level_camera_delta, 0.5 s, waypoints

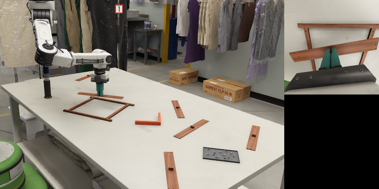R -234 572 1719, 0 100 1, 97 0 -24, 7. Base. Camera 644, 1 32 95, 100 -3 0

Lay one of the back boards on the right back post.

R504517462500522500498 B500500500
